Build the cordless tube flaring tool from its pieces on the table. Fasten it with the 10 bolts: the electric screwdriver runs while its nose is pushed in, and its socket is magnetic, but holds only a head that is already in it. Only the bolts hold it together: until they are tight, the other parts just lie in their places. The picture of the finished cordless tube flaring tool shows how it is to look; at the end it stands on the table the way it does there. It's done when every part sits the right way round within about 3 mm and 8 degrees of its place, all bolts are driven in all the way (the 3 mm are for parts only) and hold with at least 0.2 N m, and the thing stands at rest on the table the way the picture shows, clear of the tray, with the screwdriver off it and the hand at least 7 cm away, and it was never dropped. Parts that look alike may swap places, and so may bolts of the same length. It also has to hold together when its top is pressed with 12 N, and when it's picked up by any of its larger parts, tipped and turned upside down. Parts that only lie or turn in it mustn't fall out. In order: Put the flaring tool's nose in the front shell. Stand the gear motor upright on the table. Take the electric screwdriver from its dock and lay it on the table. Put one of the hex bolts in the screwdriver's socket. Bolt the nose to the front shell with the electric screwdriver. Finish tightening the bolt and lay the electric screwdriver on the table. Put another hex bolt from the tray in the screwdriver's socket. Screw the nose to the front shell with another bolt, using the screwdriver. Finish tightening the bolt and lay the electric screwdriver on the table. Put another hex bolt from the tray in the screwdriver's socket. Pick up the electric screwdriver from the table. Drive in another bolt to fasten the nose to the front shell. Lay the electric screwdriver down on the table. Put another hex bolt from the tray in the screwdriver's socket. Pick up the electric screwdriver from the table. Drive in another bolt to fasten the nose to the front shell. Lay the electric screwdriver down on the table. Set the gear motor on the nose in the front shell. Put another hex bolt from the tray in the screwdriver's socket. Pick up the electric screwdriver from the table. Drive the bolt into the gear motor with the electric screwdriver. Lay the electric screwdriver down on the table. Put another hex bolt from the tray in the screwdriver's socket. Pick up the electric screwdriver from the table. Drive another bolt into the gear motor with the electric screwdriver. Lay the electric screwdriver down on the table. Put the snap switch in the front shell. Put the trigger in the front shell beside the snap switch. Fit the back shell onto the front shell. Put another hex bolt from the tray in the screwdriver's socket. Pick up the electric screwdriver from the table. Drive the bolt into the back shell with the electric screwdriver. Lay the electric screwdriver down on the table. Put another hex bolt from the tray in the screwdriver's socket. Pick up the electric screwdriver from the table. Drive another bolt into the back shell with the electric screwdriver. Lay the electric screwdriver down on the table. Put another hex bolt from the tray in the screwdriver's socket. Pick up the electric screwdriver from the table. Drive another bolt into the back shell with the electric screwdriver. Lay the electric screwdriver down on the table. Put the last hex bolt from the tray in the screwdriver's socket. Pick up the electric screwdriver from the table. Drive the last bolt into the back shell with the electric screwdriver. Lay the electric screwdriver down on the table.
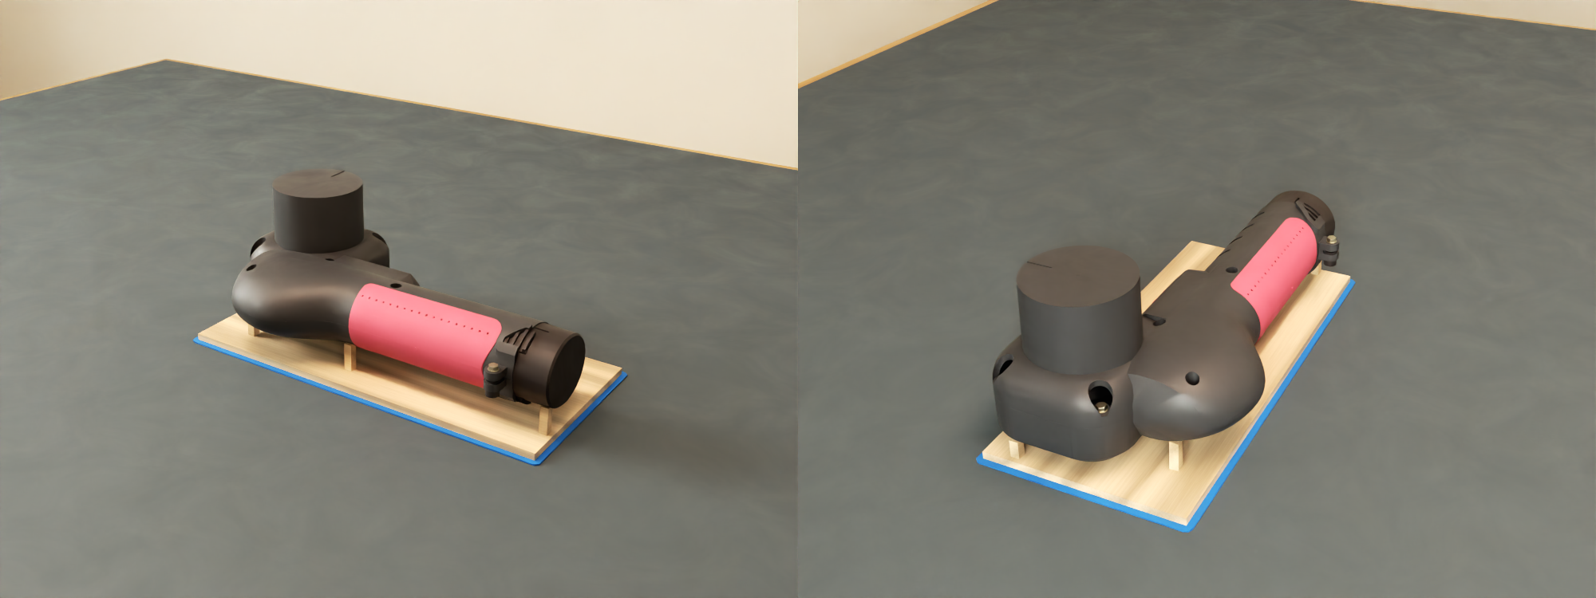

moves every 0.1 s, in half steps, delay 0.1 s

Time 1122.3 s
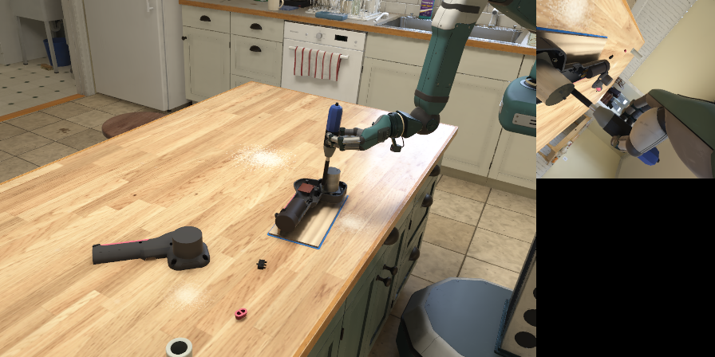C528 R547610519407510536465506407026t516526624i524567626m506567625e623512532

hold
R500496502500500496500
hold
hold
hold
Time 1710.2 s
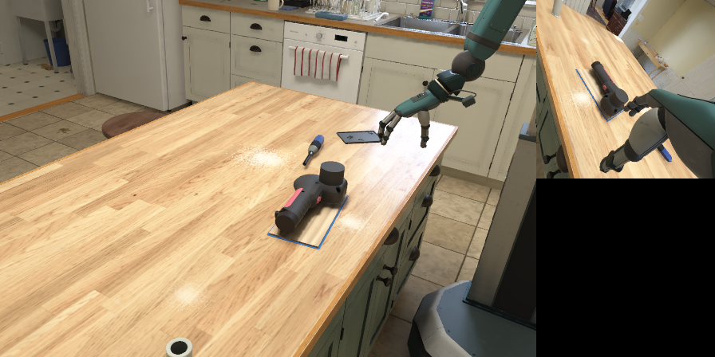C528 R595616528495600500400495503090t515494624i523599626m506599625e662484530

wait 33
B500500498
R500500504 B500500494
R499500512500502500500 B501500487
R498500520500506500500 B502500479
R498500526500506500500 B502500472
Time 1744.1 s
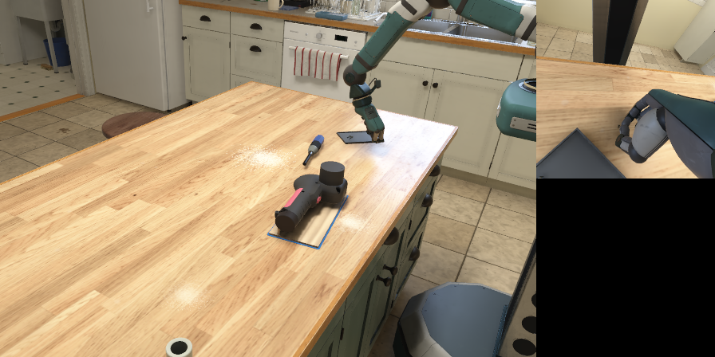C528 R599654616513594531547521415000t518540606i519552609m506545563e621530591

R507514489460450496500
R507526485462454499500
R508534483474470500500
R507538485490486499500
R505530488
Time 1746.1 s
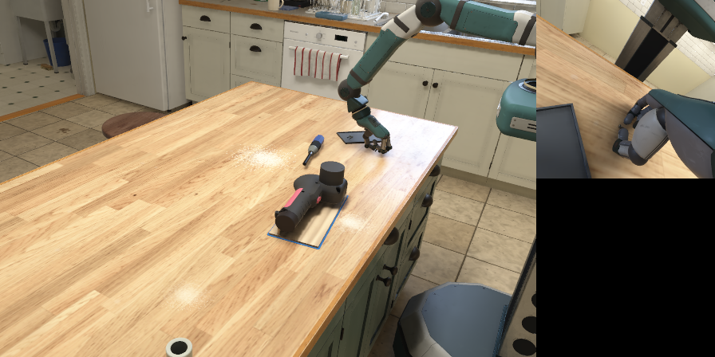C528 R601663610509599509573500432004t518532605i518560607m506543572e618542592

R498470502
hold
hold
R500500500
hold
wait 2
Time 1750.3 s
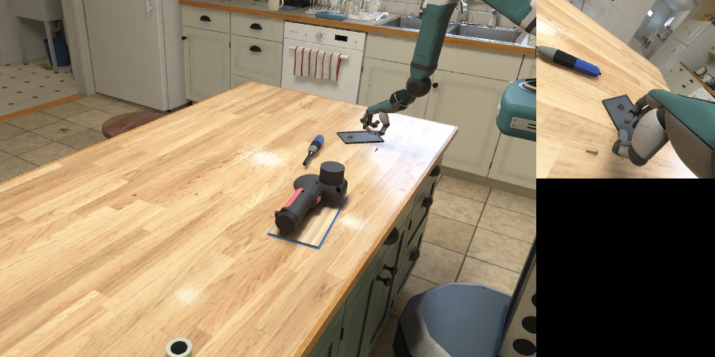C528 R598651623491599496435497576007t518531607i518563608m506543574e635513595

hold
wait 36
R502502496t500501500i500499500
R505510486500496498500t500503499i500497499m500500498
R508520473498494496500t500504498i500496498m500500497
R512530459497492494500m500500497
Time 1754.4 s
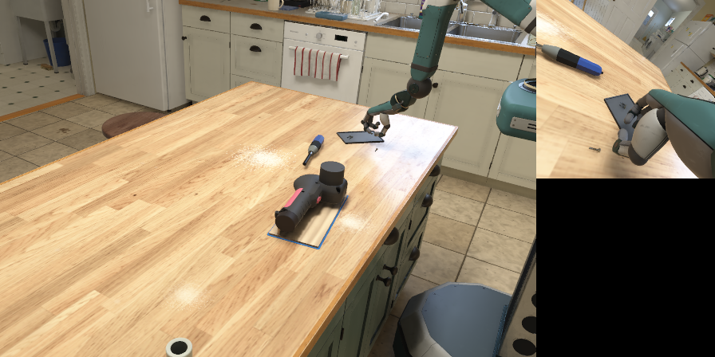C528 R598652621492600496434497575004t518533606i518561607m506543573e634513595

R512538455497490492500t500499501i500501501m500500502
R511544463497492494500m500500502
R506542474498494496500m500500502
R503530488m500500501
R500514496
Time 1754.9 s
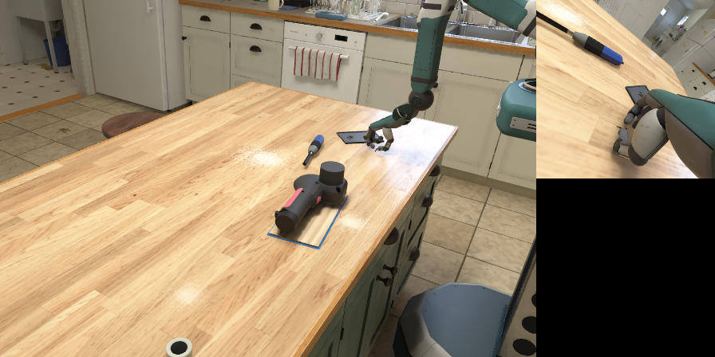C528 R601662612497600494429503571004t518533607i518561608m506543573e629520595

hold
R500504500
Rt500502500i500498501
Rt500505500i500496501
hold
Ri500495500
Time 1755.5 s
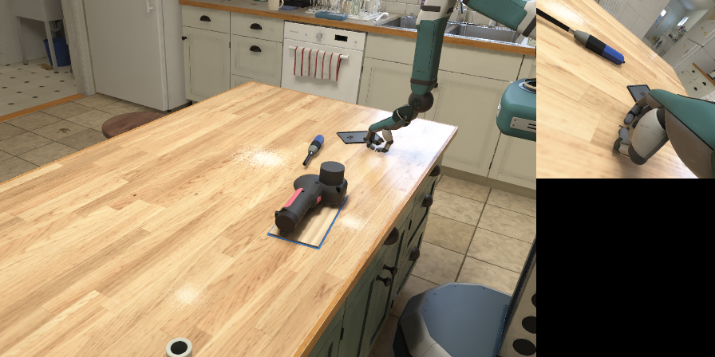C528 R601662612497600494429502571001t518536606i518559608m506543574e628522595

Ri501495500
Rt500501500i501495500
Rt500501500i501495500
Rt500502500
Rt500503500i500496500
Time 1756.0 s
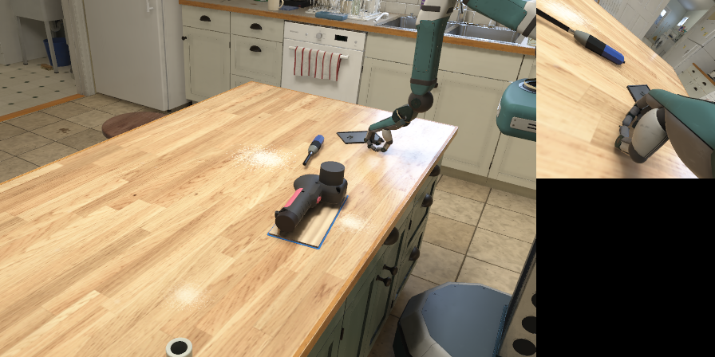C528 R601663612497600494429502571000t518539606i519553607m506543574e628522595

Rt500504500
Rt500500499i499500500
Rt500502498i500498498m500500499
Rt501502498i501497498m500500497
hold
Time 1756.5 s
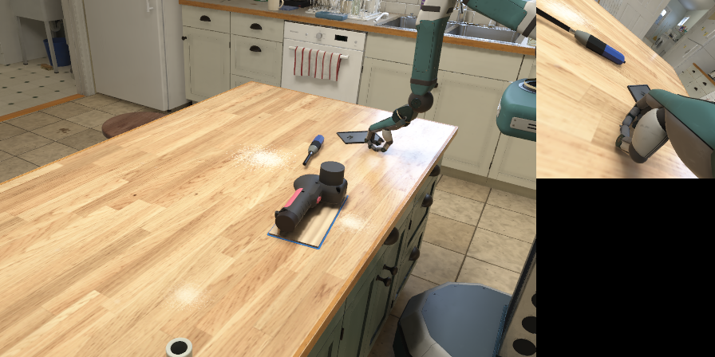C528 R601663612497600494429502570000t517540606i519553607m506543573e628522595

R502502500m500500497
R502500498m500500497
R502498498m500500497
R502496498m500500497
R500494500m500500497
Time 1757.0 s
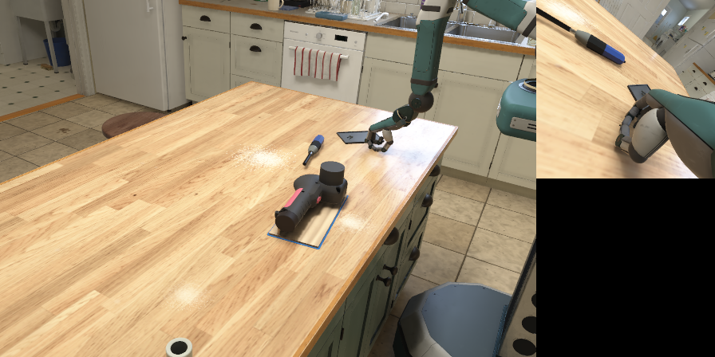C528 R601662612497600494429502570000t518540606i520553607m507543568e628522595

R500490502
R500484500m500501498
R500484500
hold
hold
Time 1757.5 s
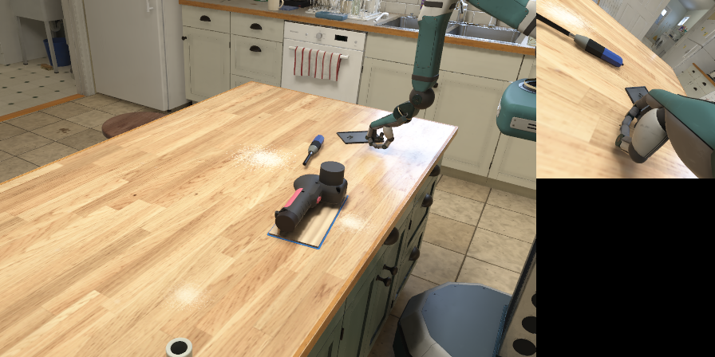C528 R601659612497600494429502571000t518540606i520552607m507544565e629518594

hold
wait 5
R494490495t500503499i500496498m500500499
R487472489500496500500m500501498
R470462477502492504500
R445466463507486511500t500504498i501496497
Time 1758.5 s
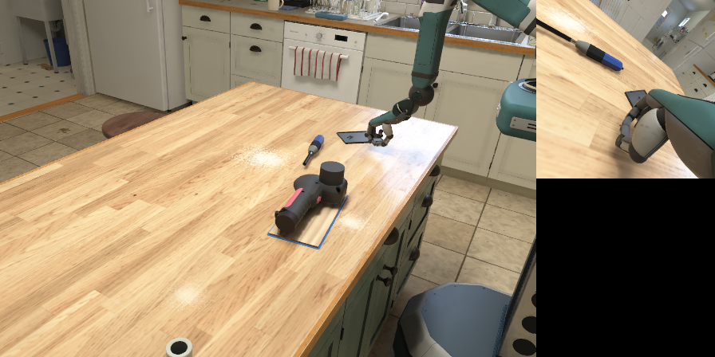C528 R599656610497600494428502569000t518540606i519552607m507545564e630516593

R428478451509482515500i501495497
R420488447510480519500
R419494445508482519500
R417496442506482519500
R417498442506482519500
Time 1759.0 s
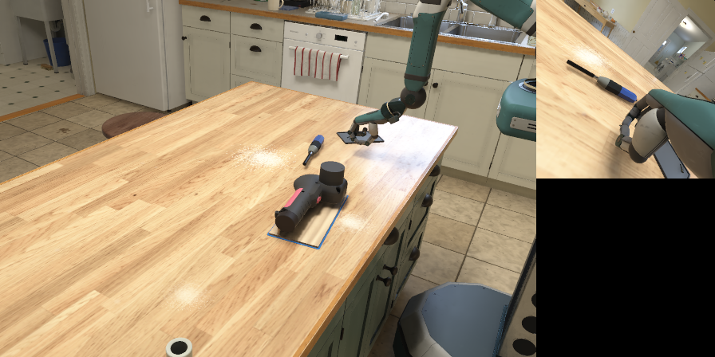C528 R578651597482598500418485555000t518540606i519552607m507545563e621517580

R419500441505482516500
R419500441505482516500m500500499
R419498441505484516500
R423498437503484516500
R428496431502484518500t500504499
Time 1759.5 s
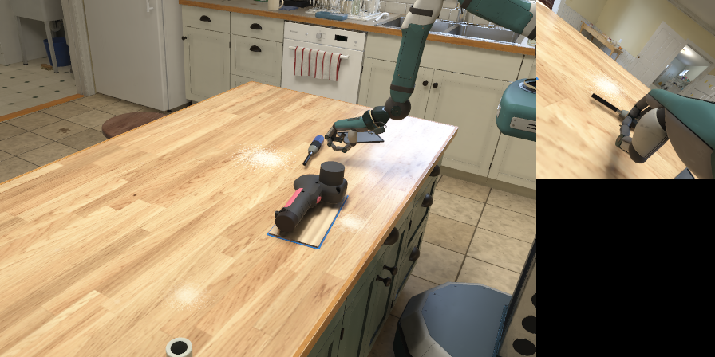C528 R556651583468595500414471541000t518540606i519552607m507545562e614523570

R432496428502484518500
R432494426500484518500
R435510436501486514500
R438538456499490508500
R450552479500496504500
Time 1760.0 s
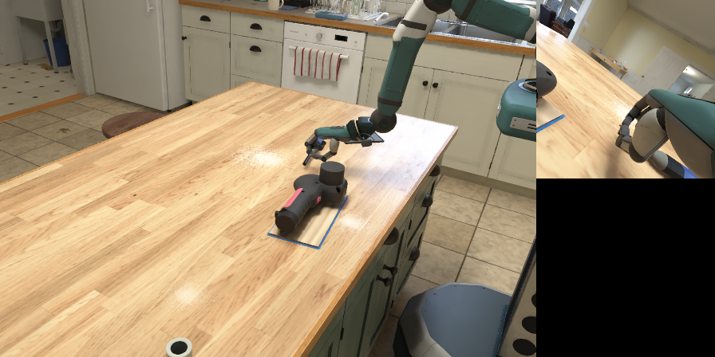C528 R539653567457590497414460530000t518540606i519552608m507545562e608532560

R466542503
R485522515500502502500
R497508516
R499500510500502500500
R499498506
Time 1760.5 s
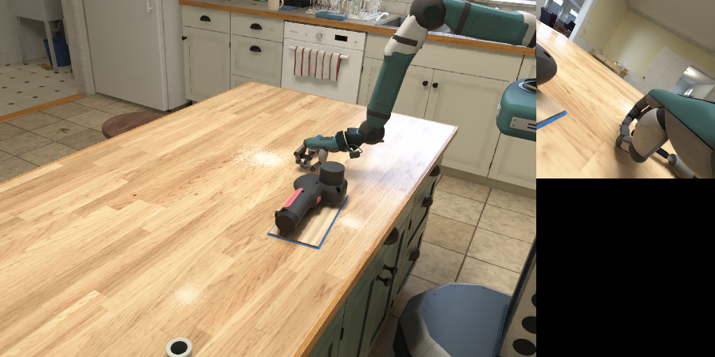C528 R534659568456590497414459531000t518540606i519552608m507545562e606539560

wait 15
Rt500503499
hold
hold
Ri501495496
Rt500502499i501496497m500500502
Rm500499502
Ri501495496
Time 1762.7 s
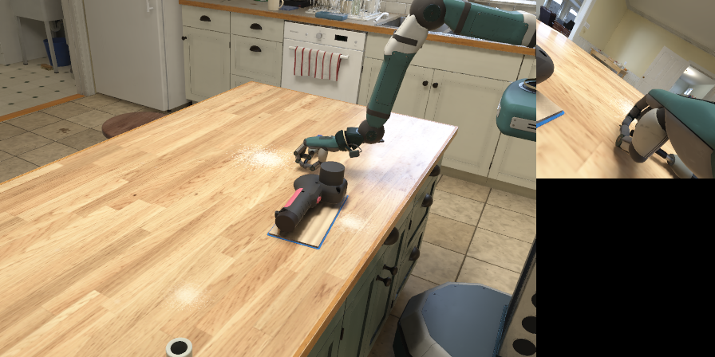C528 R534659569456590497414459531000t518540606i519552608m507545563e606539561

Rm500500501
hold
Rt500503499
Rm500500499
hold
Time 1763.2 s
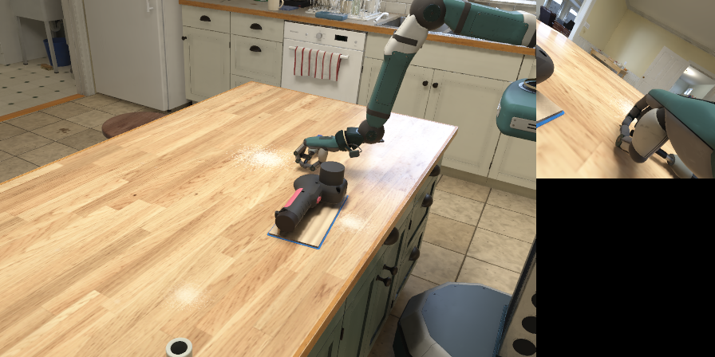C528 R534659569456590497414459531000t518540606i519552608m507545564e606539561

Rt500502500i501496497
Rm500500501
hold
Rt500502499i501495496
Rt500503499
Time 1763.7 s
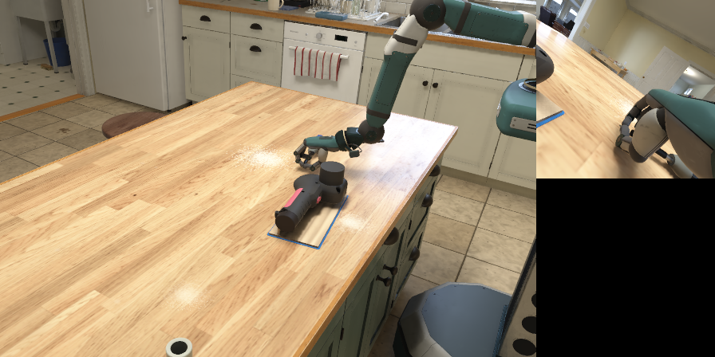C528 R534659569456590497414459531000t518540606i519552608m507545564e606539561

Rm500500499
hold
hold
Rm500500499
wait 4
Ri501494496
hold
hold
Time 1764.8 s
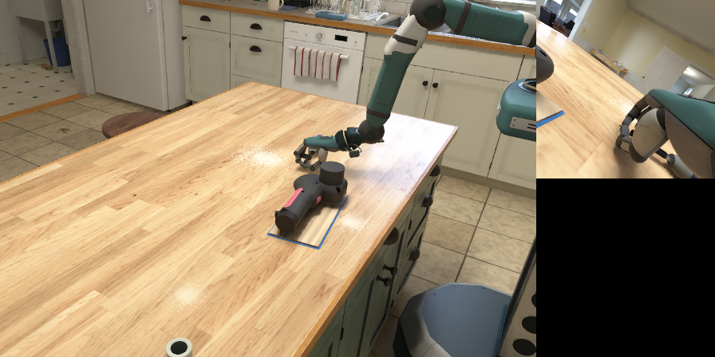C528 R534659569456590497414459531000t518540606i519552608m507545563e606539561

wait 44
R500498502
R500496504
hold
hold
hold
hold
hold
hold
hold
hold
hold
hold
R500500502
hold
R502500504
R502500504500500502500
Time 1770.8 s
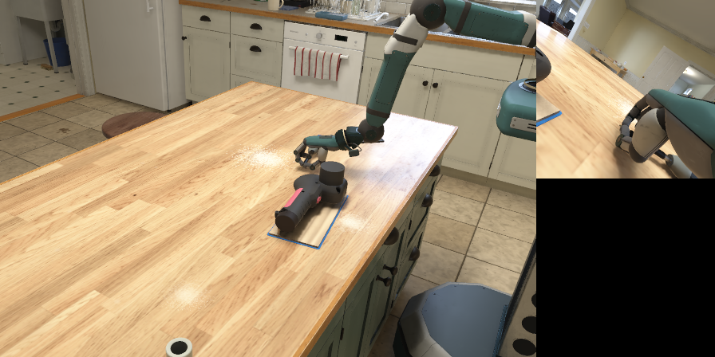C528 R534658570456590497414459531000t518540606i519552608m507545563e606539561

R502498504502500504500
R502498504502500504500
R502498502502500504500
R502498502502500504500t500502499i501495496
R502502502502500504500i501496497m500500501
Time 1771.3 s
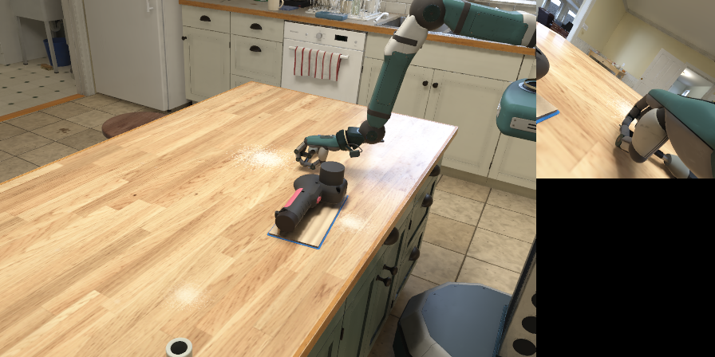C528 R534658570453588499416456531000t518540606i519552608m507545563e606540562

R502502502499500506500m500500502
R500502502499500506500
R500502502500500504500i501495497
R500500500502500504500t500503498i501495496
R502498500m500500499
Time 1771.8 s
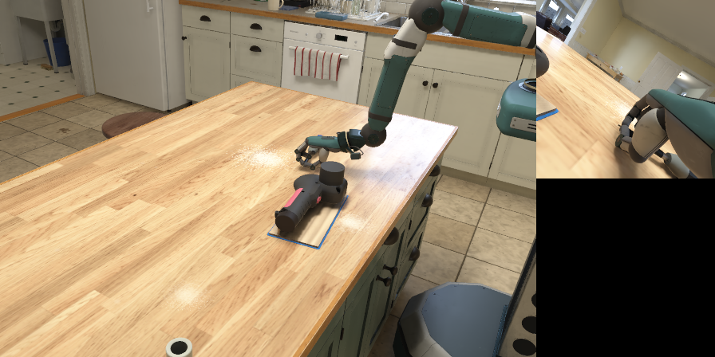C528 R534658571450587499418453531000t518539606i519552608m507544565e606541562

R502498500500500502500
Rt499504499m500501498
hold
hold
hold
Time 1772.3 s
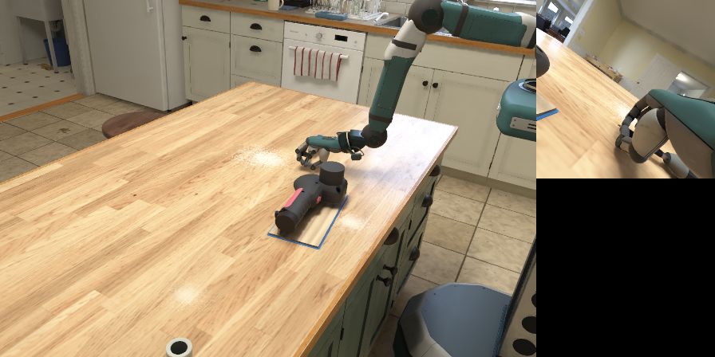C528 R534658571449586500418451531000t518539606i519552607m507545563e606542562

hold
hold
hold
hold
hold
hold
hold
hold
hold
hold
hold
hold
hold
hold
hold
hold
hold
hold
hold
hold
hold
hold
hold
Rt499503499
hold
Ri501494496
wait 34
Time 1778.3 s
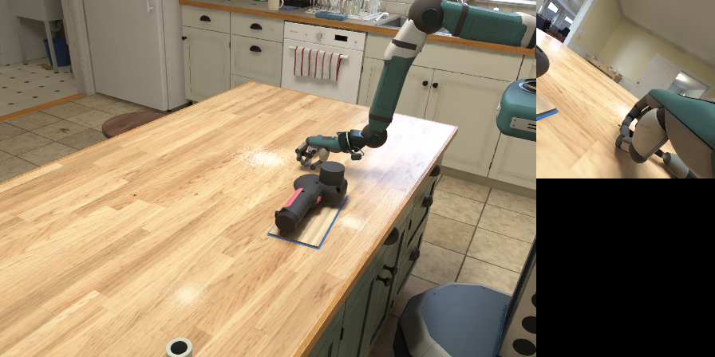C528 R534658571449586500418451531000t517539606i519552608m507545563e606542562

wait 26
R502500500499500494500
R502502502497500484500
R500502502496500480500
R500502502494502477500
R498500502494502477500t500502499i501496497
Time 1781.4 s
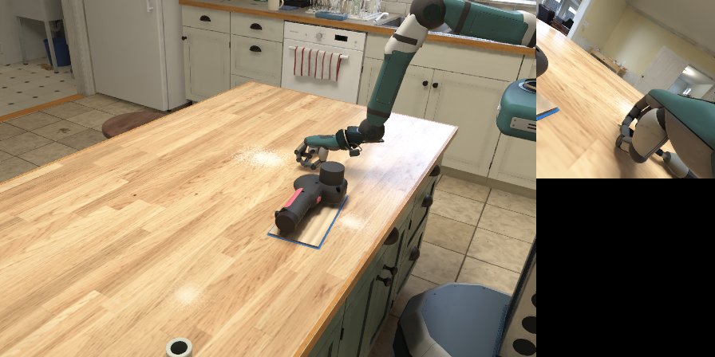C528 R535659571458591498414461532000t517539606i519552608m507545563e606539562

R498500502494500477500m500499502
R498500500496500478500
R498500500494500477500m500499503
R498498502494502477500
R498498502494502477500t500503499
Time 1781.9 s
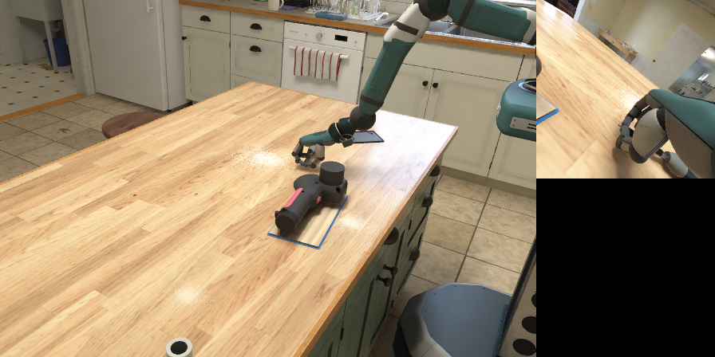C528 R535659571477597493408480534000t517539606i519551607m507544565e608533562

R498498502494502477500
R498498500494502477500
R498498500494502477500t501504498i501496497m500500499
R498498502496500480500m500501498
R498498502496500480500
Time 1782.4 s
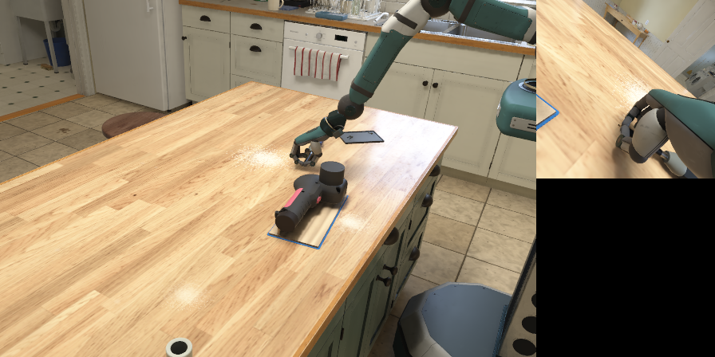C528 R535659571498599488407503536000t517539606i520552607m507544565e608531562

R498498502494502477500m500501498
R498498502494502477500t500503499
R500498502496500478500
R500498502496500478500
R500500502494502477500t500504498
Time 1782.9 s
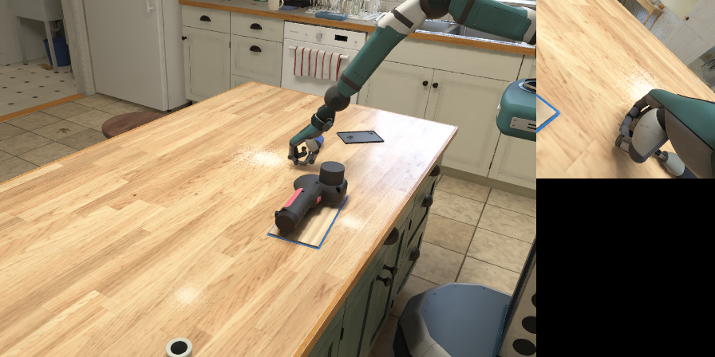C528 R536659571516597484409521536000t518539607i520551607m507545563e608532562

R500500502496502480500
R500502502496500480500t500503498i500498499
R498504502496500478500t500504498i500499501m500499502
R498504502496500478500
R500502504497500486500i500499500m500499502
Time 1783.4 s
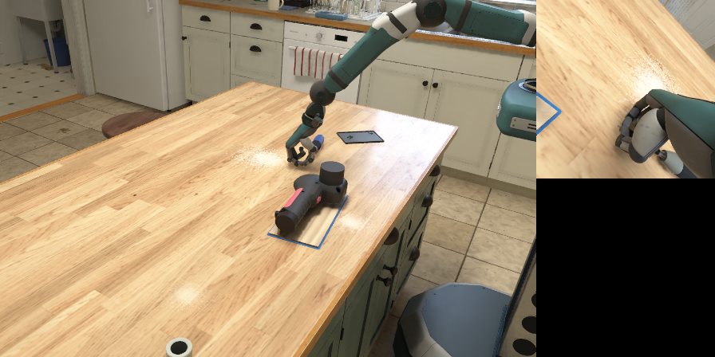C528 R536659571534592479416540536000t518539607i520550606m507545564e607538562

R502500502499500494500i500498500
Rt500505497m500500501
hold
hold
hold
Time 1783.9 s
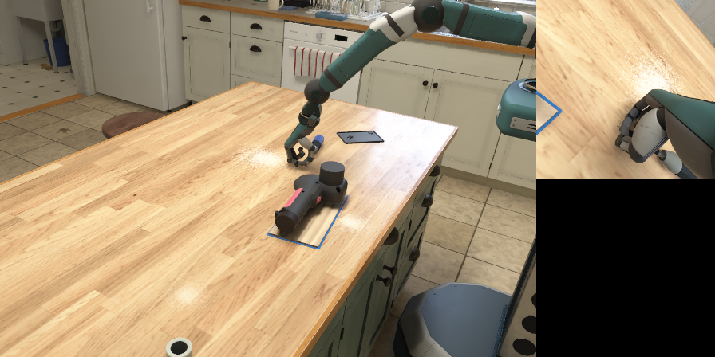C528 R536659571539590478418544535000t518539607i520550607m507544566e606540562

hold
hold
R500502500
R496502496m500500499
R497502494
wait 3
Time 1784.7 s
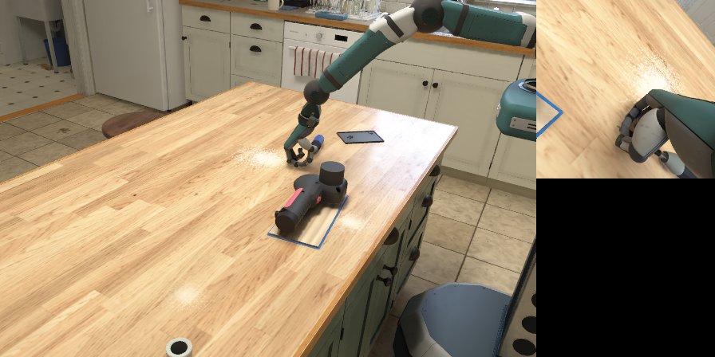C528 R536659571539590478418544535000t518539607i520550607m507544565e606541562

hold
hold
hold
Rm500500501
hold
R500500498
hold
hold
Rt500504498
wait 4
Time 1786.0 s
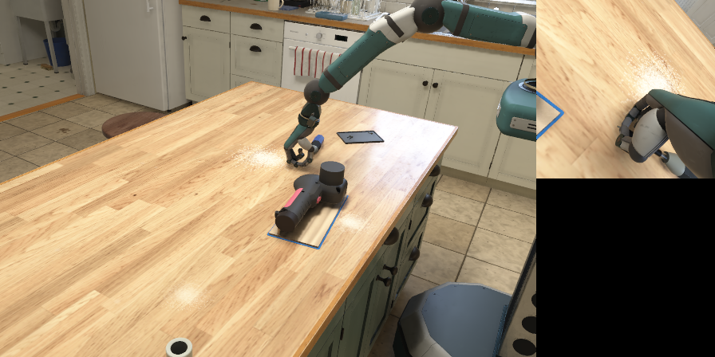C528 R536659570539590478417544535000t518540607i520550607m507544566e606541562

hold
hold
hold
hold
hold
hold
hold
hold
hold
hold
hold
hold
hold
hold
hold
hold
hold
hold
Rt500505497
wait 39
R500496498500498500500t501505497
R505484492
R515476489501498506500
R536480497504500520500
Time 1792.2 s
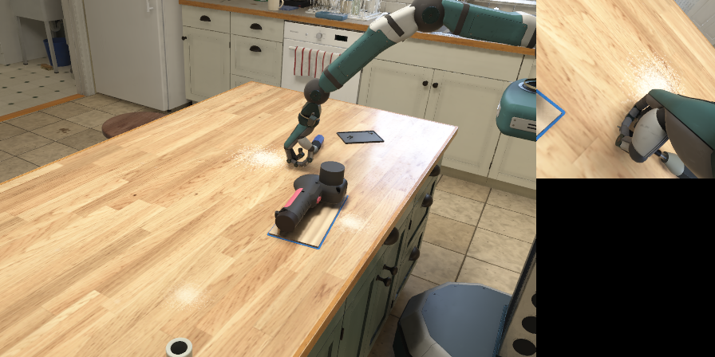C528 R536657569538590479417544535000t518540607i520550607m507544566e607537561

R556490505507500533500
R564496508508500541500
R562504508510502543500
R558516507510502541500
R552526507509502533500
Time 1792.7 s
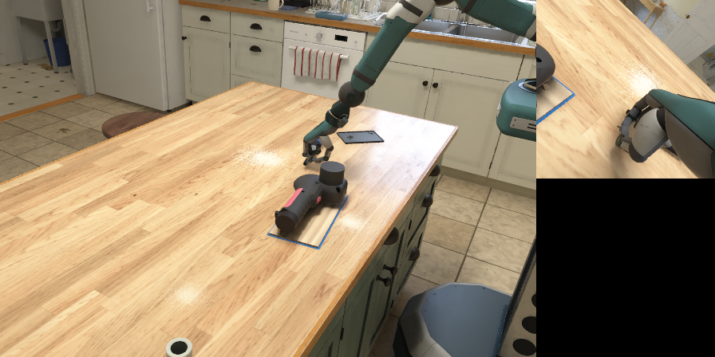C528 R549656571508599486408513537000t518540607i520550607m507544566e612522562

R536530503504502520500
R520528502
R508520503
R504514502t500503498
R502508502500500500500t500501500i500499500
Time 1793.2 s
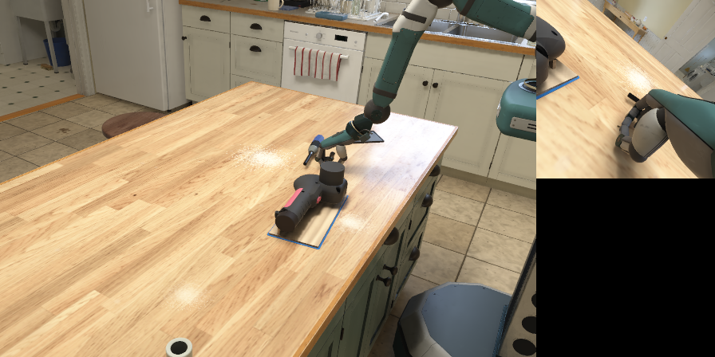C528 R555662571495599489408500538000t518540607i520550607m507544566e611526564

R502506500t500498500i500502500
R502506500t500496500i499504501
Rt500493500i499509501m500500501
Rt500490501i498514502m500500502
Rt500493500
